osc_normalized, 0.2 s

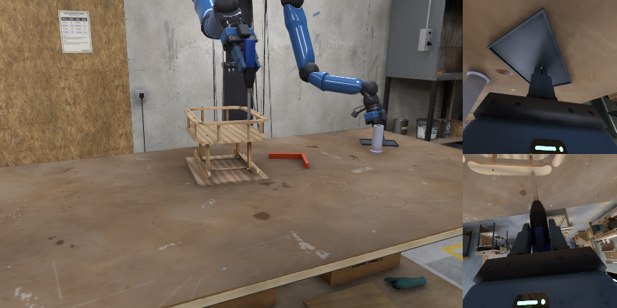R 865 -231 350, 61 16 -78, -25 97 0, 36. L 528 463 19, 31 15 -94, -45 90 0, 2. Base. Camera 1982 -561 406, -94 23 -26, 24 97 0

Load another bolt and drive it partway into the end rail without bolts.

[0.003, 0.006, -0.010, 0.000, 0.000, 0.000, 0.99, 0.000, 0.000, 0.000, 0.000, 0.000, 0.000, 1.00, 0.000, 0.000, 0.000]
